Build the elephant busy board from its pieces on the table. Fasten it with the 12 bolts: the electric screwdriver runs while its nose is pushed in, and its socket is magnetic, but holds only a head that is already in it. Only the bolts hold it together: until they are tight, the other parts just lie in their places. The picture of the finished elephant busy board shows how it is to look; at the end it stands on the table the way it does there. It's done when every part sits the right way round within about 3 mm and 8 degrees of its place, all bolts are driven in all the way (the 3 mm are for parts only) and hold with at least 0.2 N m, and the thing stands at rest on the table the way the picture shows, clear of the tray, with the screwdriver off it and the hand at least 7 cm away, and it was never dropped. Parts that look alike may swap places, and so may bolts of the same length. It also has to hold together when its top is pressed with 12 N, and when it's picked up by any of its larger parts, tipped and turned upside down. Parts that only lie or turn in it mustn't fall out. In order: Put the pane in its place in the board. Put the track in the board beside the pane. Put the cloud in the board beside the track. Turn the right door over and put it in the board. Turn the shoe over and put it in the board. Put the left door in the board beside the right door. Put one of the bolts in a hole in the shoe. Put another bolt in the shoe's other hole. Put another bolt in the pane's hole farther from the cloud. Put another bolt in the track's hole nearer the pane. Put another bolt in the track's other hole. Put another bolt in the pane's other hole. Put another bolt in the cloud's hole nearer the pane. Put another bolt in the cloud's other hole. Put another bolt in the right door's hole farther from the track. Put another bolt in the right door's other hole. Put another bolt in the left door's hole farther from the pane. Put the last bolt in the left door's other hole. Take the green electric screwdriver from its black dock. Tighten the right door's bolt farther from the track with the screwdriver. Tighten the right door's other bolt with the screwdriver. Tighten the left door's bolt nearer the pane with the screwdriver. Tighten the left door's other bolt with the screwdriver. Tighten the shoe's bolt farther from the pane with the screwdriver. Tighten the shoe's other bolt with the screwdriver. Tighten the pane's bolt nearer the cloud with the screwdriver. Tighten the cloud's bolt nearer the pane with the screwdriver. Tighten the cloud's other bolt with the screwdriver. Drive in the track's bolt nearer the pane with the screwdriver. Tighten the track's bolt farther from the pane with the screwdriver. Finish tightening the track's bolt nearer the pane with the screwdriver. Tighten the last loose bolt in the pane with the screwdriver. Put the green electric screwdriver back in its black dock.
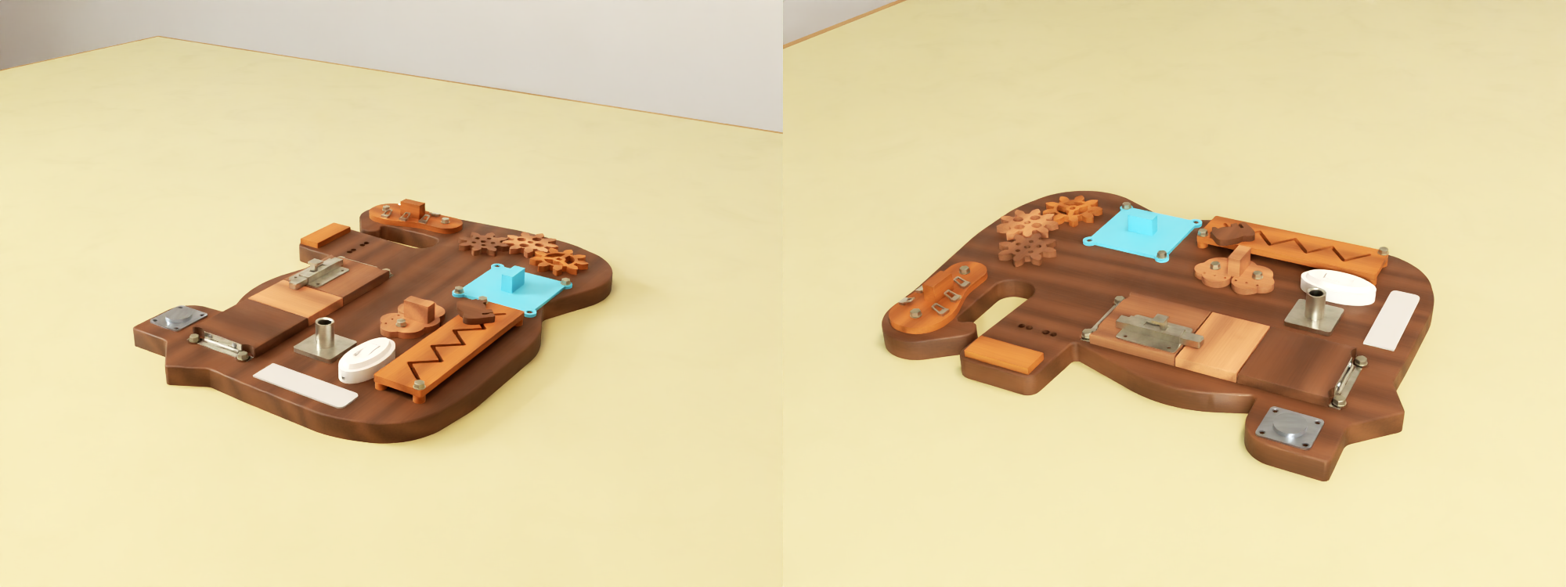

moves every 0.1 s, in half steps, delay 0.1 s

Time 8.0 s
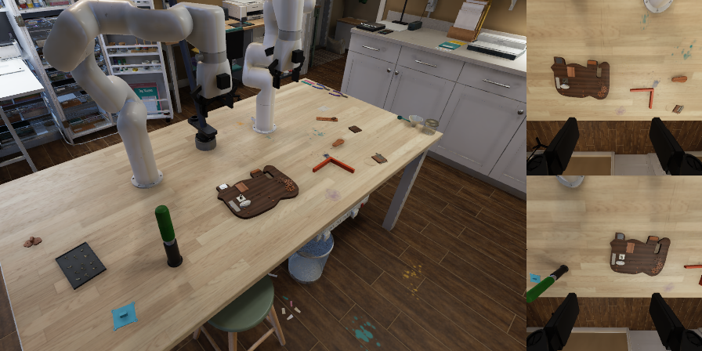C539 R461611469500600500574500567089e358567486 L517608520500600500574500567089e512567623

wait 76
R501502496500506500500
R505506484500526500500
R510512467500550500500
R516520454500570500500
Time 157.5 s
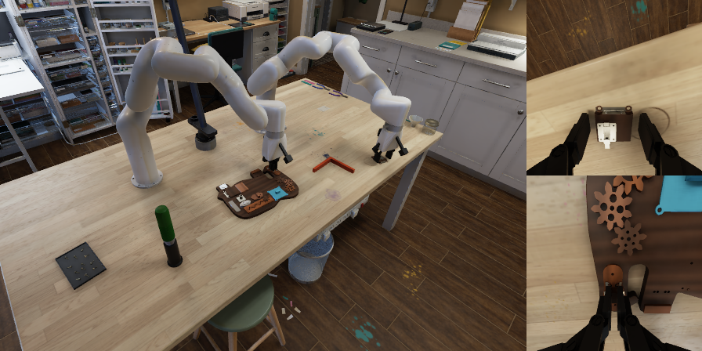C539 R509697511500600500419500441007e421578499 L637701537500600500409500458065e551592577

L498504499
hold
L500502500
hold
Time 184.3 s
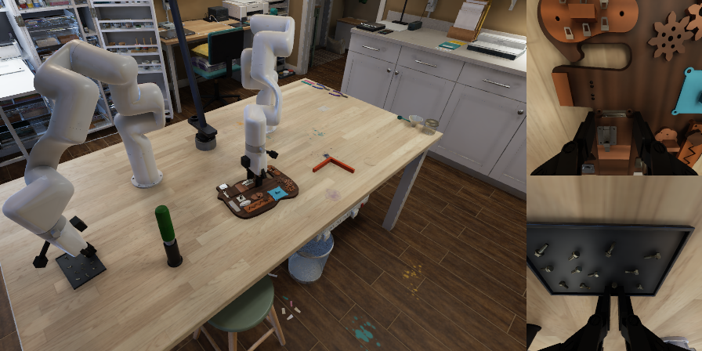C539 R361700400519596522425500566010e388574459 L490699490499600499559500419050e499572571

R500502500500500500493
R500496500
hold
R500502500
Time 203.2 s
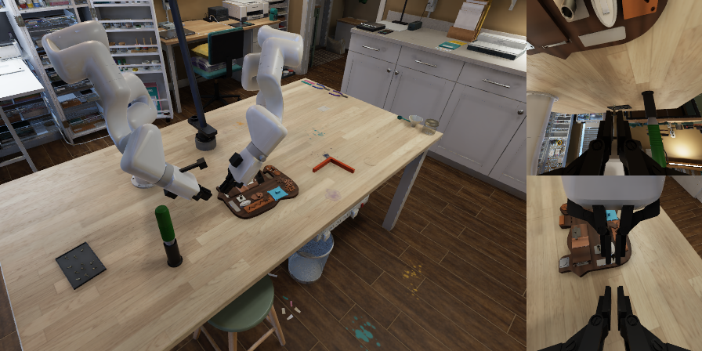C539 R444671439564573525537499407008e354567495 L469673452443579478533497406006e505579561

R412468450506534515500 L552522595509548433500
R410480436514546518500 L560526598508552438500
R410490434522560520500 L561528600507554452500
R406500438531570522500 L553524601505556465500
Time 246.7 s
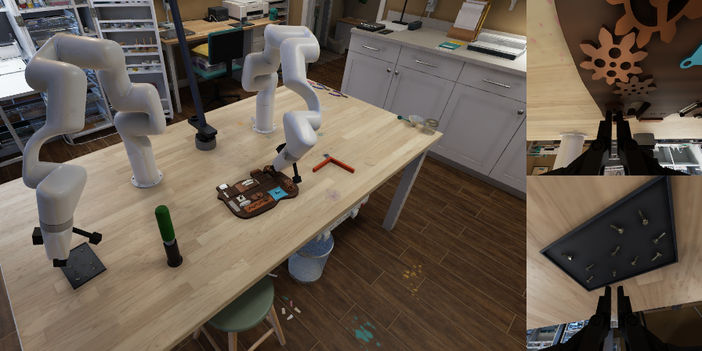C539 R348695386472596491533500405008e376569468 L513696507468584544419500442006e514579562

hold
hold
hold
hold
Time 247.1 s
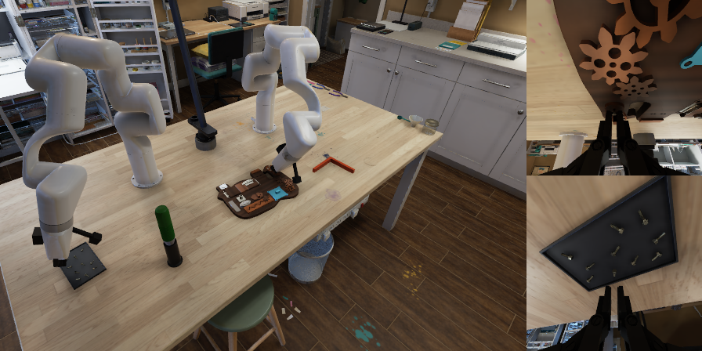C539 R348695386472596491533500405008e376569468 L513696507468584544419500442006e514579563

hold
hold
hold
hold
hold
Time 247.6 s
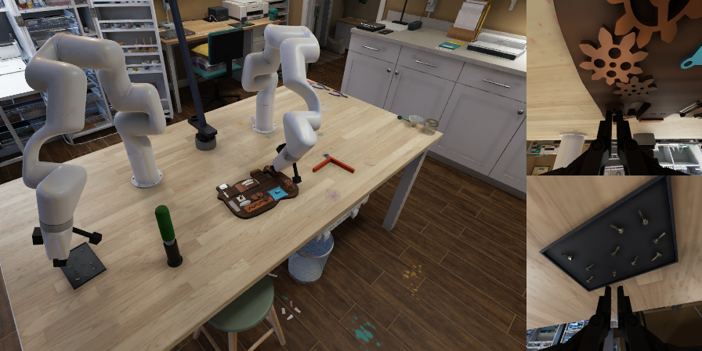C539 R348695386472596491533500405008e376569468 L513696507468584544419500442006e514579563

hold
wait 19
R500508500
R500520500
R499526502
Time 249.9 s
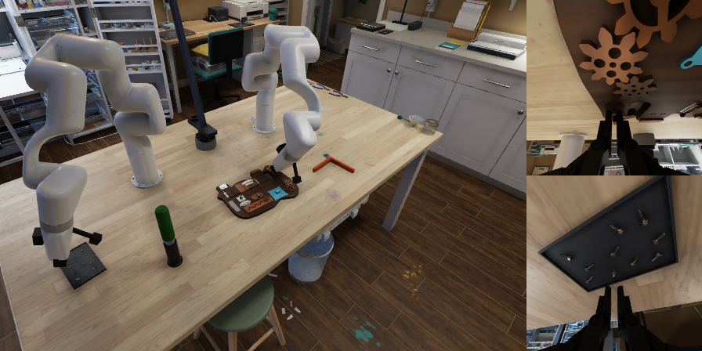C539 R348697386472596491532500405008e376569467 L513696507468584544419500442006e514579563

R500520500
R500514500
R500510500
R499506502
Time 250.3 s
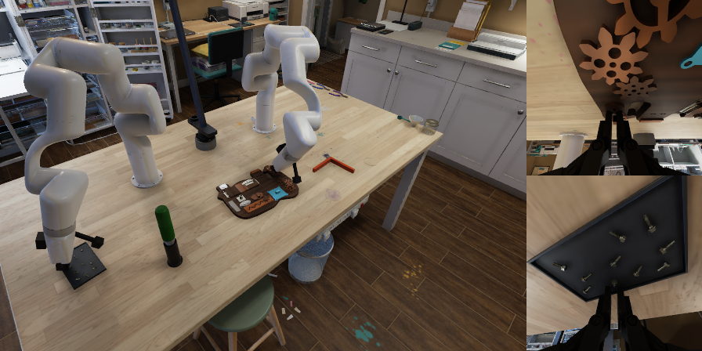C539 R348700386472596491533500405008e376571464 L513696507468584544419500442006e514579563

R500506500
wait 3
R500504500
hold
hold
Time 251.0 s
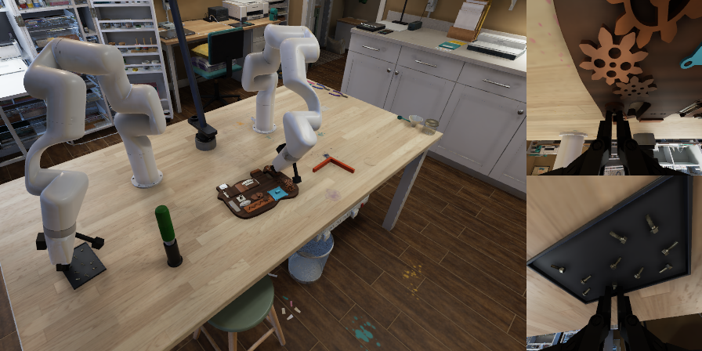C539 R348700386472596490533500405008e376571464 L513696507468584544419500442006e514579563

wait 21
R500504500500502500495
hold
R500504500500500500500
hold
R500504503500500500494
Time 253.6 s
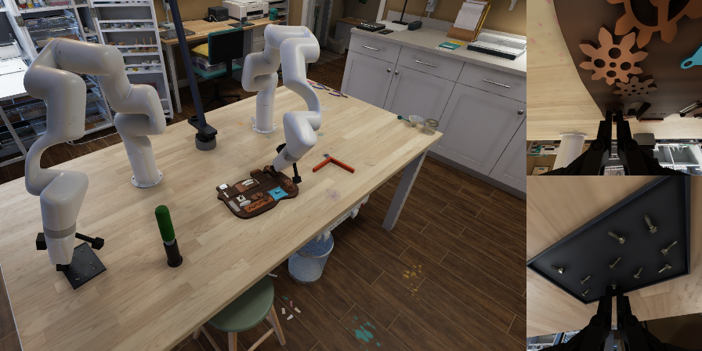C539 R348700386472596490532500405003e376571464 L513696507468584544419500442006e514579563

hold
hold
hold
hold
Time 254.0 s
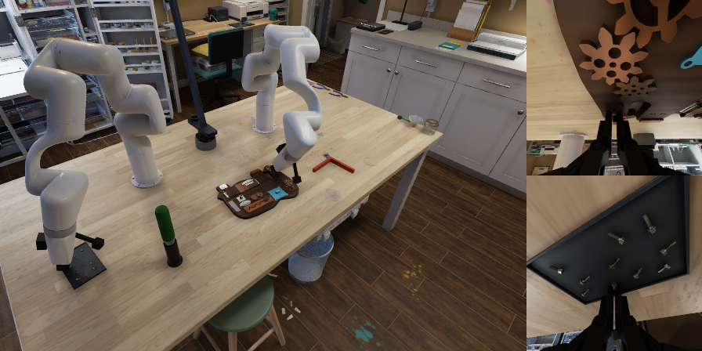C539 R348700386472596490532499405002e376571464 L513696507468584544419500442006e514579563

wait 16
L500502500500500500514
L500502500500500500505
L500502500
hold
hold
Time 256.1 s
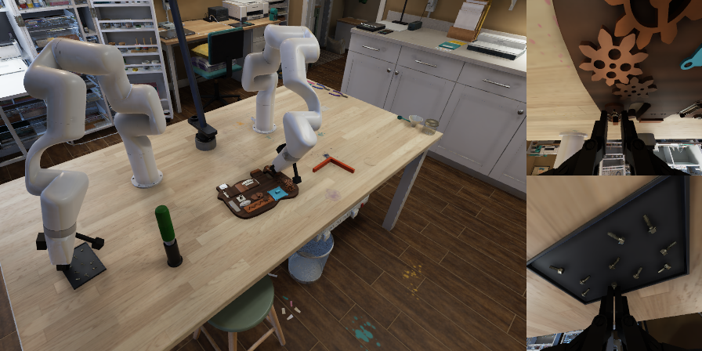C539 R348700386472596490532499405002e376571464 L513696506468584544419500442011e514579562

hold
R502496504
R509476505500500497500
R524456509499498492500
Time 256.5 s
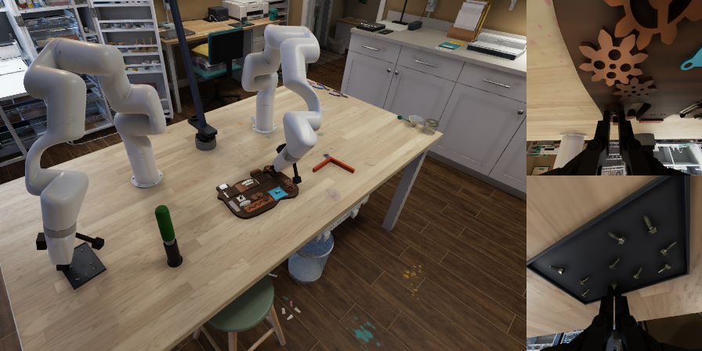C539 R349699387473596490532499405002e376570465 L513696506468584544419500442011e514579562

R554452522498496483500
R581468543500496474500 L500498500
R598476550500496472500 L500490500
R600478548501496473500 L498480499498498499500
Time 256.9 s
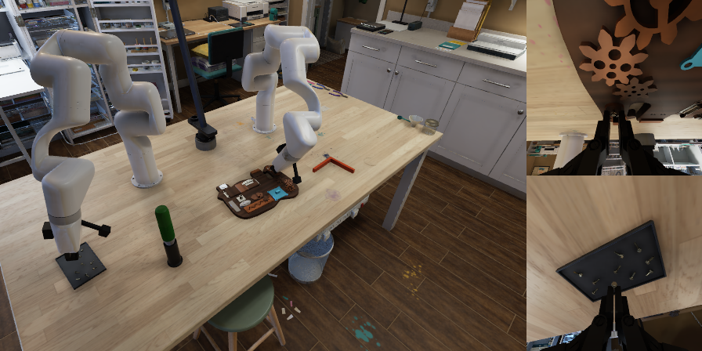C539 R363691393488599488534493406002e376565480 L513696507468584545419500442011e514579563

R601484552503496477500 L498464493498494499500
R599486553505496481500 L490456484499482494500
R597486551505496484500 L471458456500454484500
R597486549506496487500 L448466431501430480500
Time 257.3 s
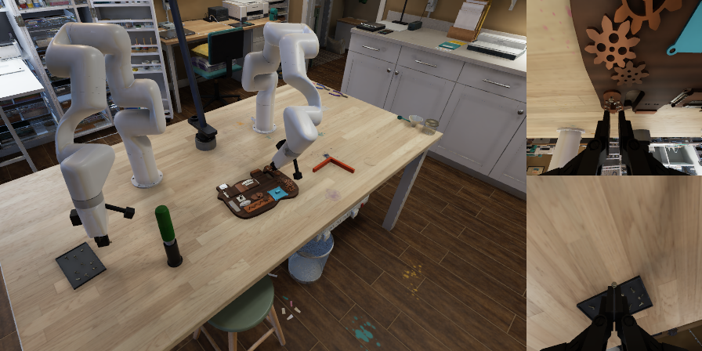C539 R383688404502600491535491407002e377564491 L511688503466586539429503430011e512576566

R600486551506496489500 L436468414499416482500
R594486552506496489500 L438468410498416486500
R596482553504496488500e498502544 L440468409497420495500
R599480553505496484500 L432466408495424503500
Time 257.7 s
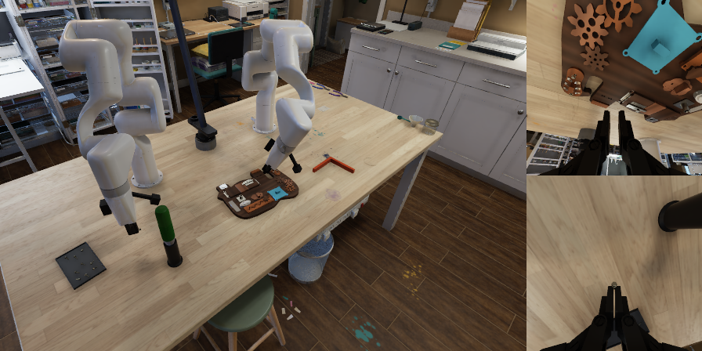C539 R403685415510599494537491408002e376564501 L497682485459590517479509403011e508575567

R598480550505496481500 L436464411494432511500
R594484549509496476500 L435462415492440517500
R600484551510496472500 L434464412490448523500
R598484550515496466500 L434464412487458526500
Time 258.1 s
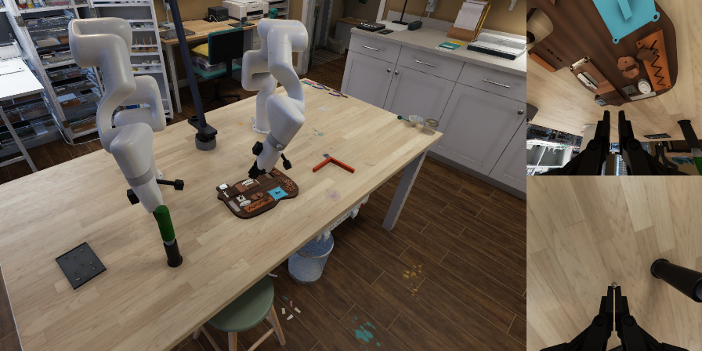C539 R423681425525597499538490408002e373565506 L484674467447585492522505403011e506575567

R599482553521494461500 L437466415485468526500
R598482550526494457500 L440472422483474525500
R596482550532492454500 L446488437487482520500
R591488546533492455500 L454508456490488515500
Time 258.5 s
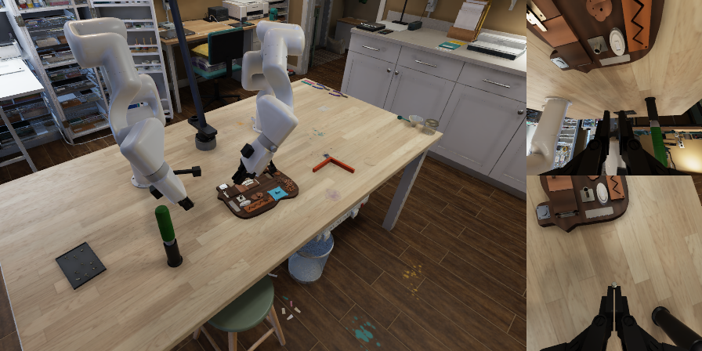C539 R441678435547587514539493408002e372564500 L473668452438575476538502408011e506578562

R578498536527494465500 L462518470
R560510527517498478500 L472520483
R542518518509500489500 L483514489497500500500
R528520512504500495500 L491508495
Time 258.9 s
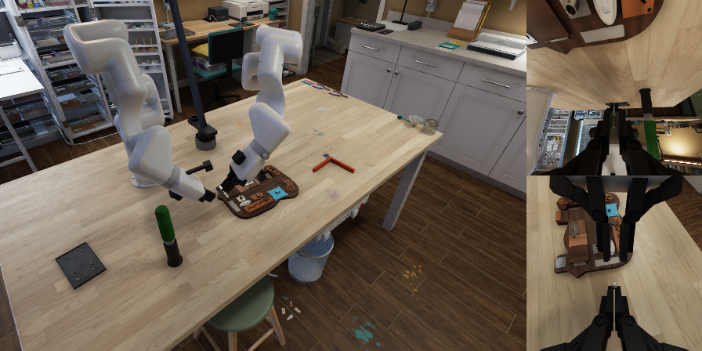C539 R456678443563572529542500409002e379564492 L466671447435571471542501409011e505581558

R515514504 L498506499
R507508501 L498502499
R504502498
R503502500 L500500500
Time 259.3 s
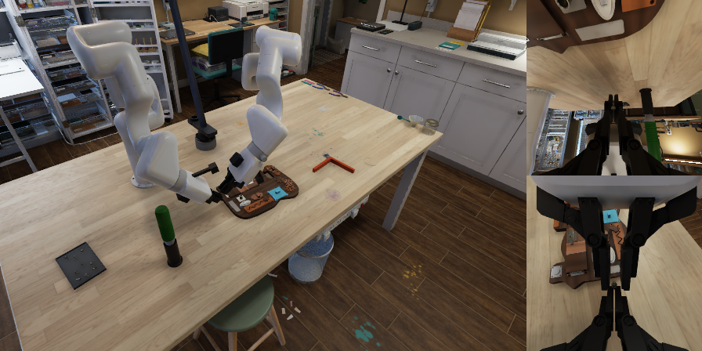C539 R459681444564571530542500409002e381564490 L465672446435571471542501409011e505582558

R502502501
hold
hold
L501500498
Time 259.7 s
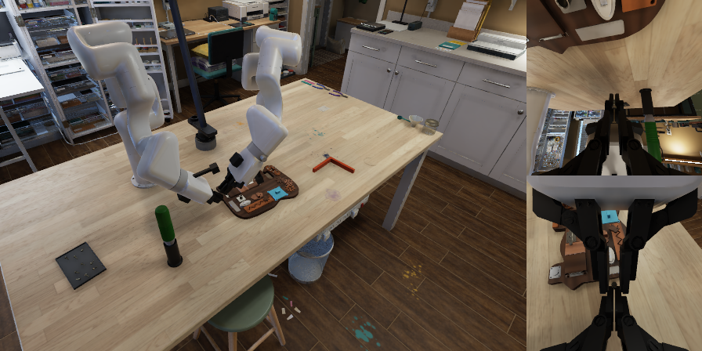C539 R459681444564571530542500409002e381564489 L465672446435571471542500409011e505582558

hold
hold
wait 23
L497504500
L493508499
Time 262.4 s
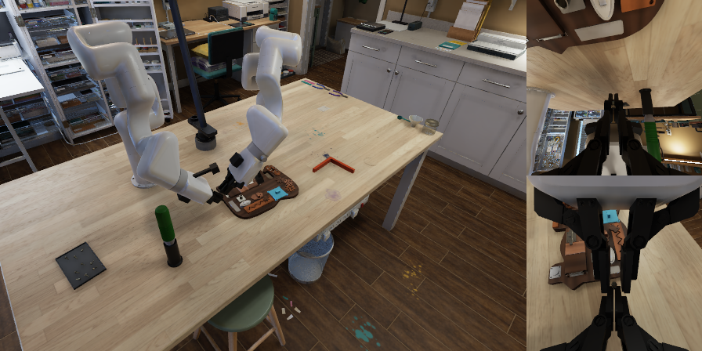C539 R459681444564571530542500409002e381564489 L465673446435571471542500409011e505582557

L488512498
L491508498
L497504498
L498502499
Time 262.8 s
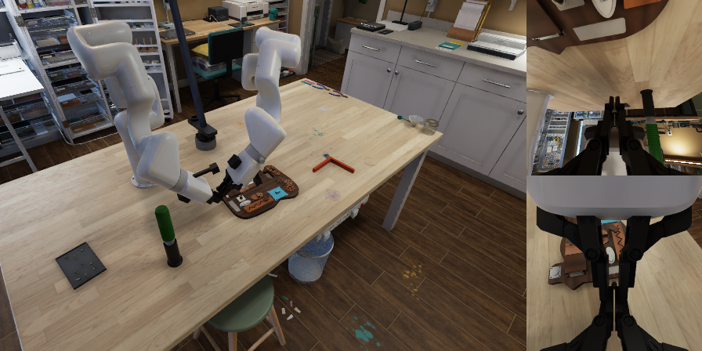C539 R459681444564571530542500409002e381564489 L464674446435571471542500409011e505583556

L497502498
L498502499
L498502499
hold
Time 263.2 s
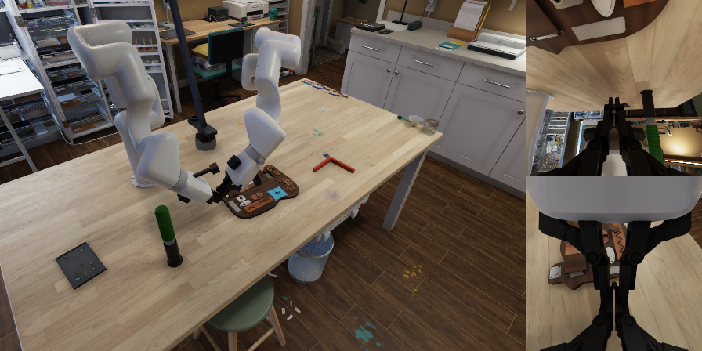C539 R459681444564571530542500409002e381564489 L463675446435571471542501409011e504583556

hold
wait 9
L500500500500500503489
hold
L500502500500500500500
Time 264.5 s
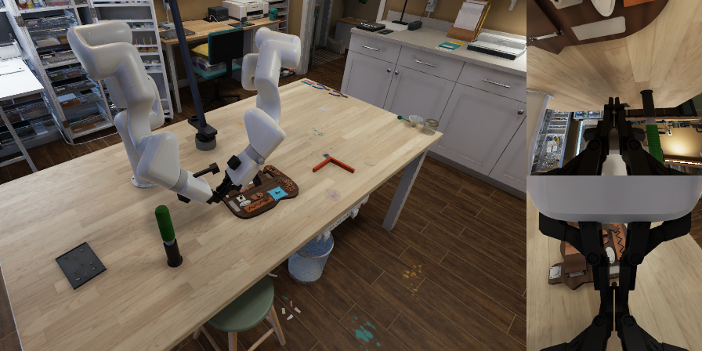C539 R459681444564571530542500409002e381564489 L463675446435570471542501409007e505583556

L500500500
hold
hold
hold
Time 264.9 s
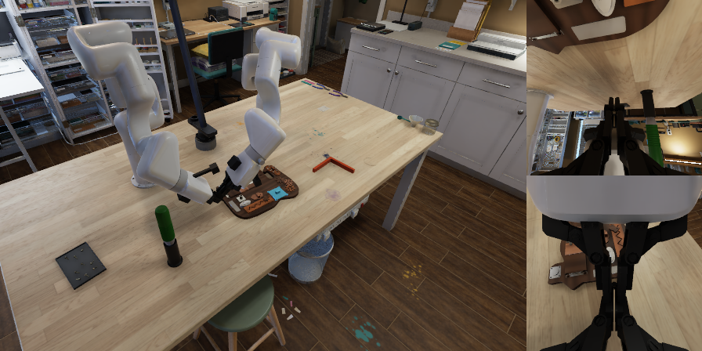C539 R459681444564571530542500409002e381564489 L463675446435570471542501409006e505583556

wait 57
R500498500500500500514
R500498500500500500503
hold
hold
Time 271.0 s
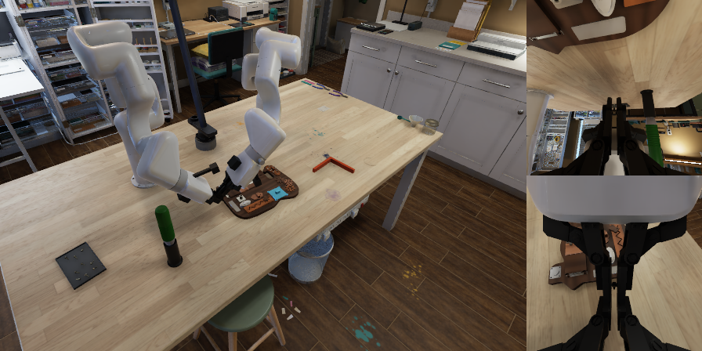C539 R459681444564571530542500409017e381564490 L463675446435570471542501409006e505583556

hold
hold
hold
R489494494
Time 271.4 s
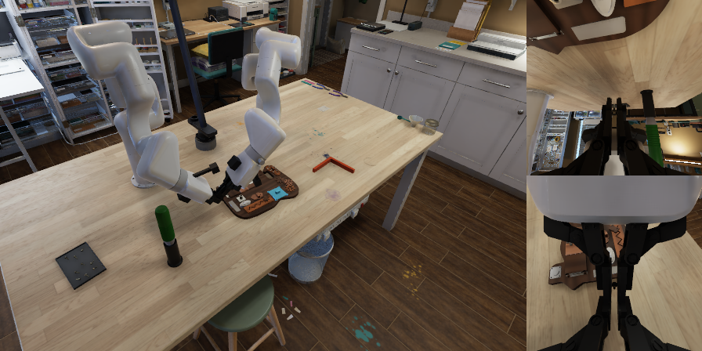C539 R459681444564571530542500409008e381564490 L463675446435570471542501409006e505583556

R471482485
R450476470496506502500 L512492504
R435484463491510508500 L532482515501498498500
R420500452488516516500 L558484523501496496500
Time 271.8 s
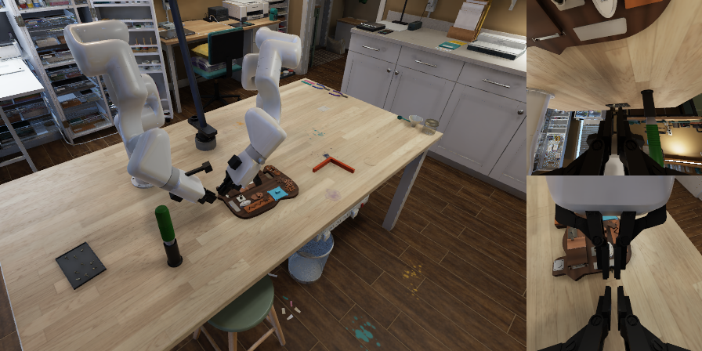C539 R448677438563574524538498407008e376564494 L467672447436571470543500410006e505582558

R417512444485522522500 L574504533505494491500
R410520436483526525500 L584522539507492488500
R411518432482524526500 L588524537507492488500
R407518431482524529500 L594528539507492488500
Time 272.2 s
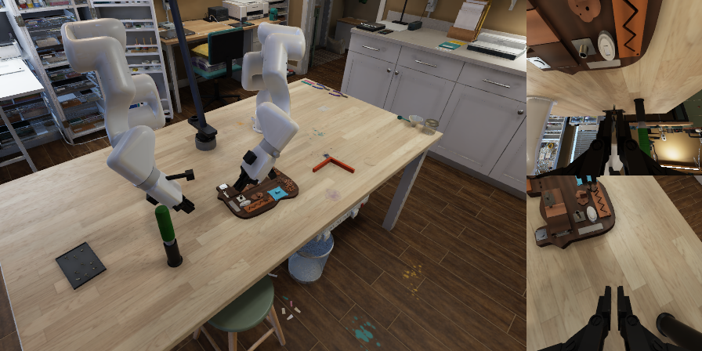C539 R430681424551586504522492403008e372564499 L485676455444577470548500412006e507578563

R413514436485522529500 L592530542507492488500
R415516440486520530500 L589526542507492488500
R410518436490520533500 L590526544508490486500
R412518438492518532500 L593528540507490488500
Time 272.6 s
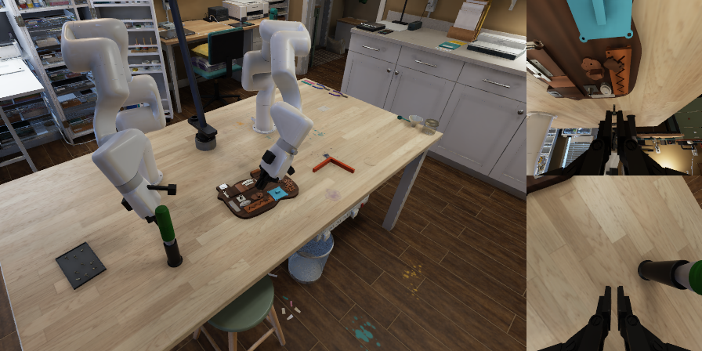C539 R411684411532594491510487401008e374564498 L504682464453583470553500416006e510575567

R412518438495518532500 L584530539507492488500
R414518437497514533500 L577532535509492489500
R412518438500514533500 L570532530507492491500
R409518438501512534500 L551534523505494494500
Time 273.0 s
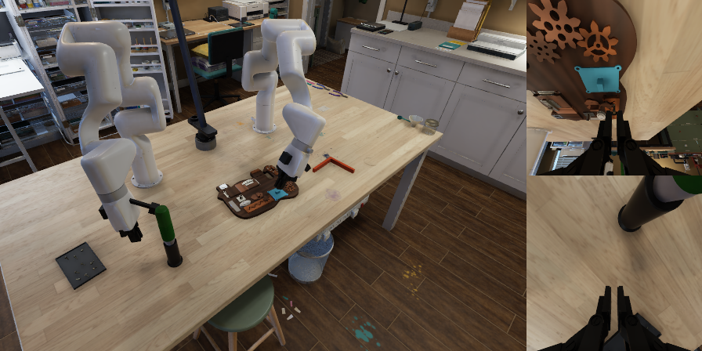C539 R393688399509599488502487401008e378564489 L519688470460587472558501418006e512575568

R407520437502512532500 L528534512
R410520439506510531500 L508526503501500498500
R408520440509510530500 L502516501
R409518441512508530500 L503506500
